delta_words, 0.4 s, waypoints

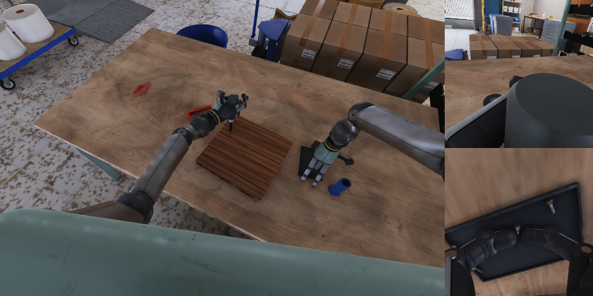R 396 764 377, -3 100 -4, -53 -5 -85, 5, tips 0 -12 128, 23 103 129, 0 11 131, -23 102 129. L 87 576 596, 74 -2 68, 68 -3 -74, 0, tips 0 -1 137, 23 31 53, 0 17 78, -23 34 48. Base. Camera 767, 0 86 52, 100 0 0

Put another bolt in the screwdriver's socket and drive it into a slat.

R right 0 tipaway 0 open 1t500499501i500500500m500501500r500500500 L down 5 near 1 cw 1 tipright 1t500486493i498459467m502471442r502454471 B500500500
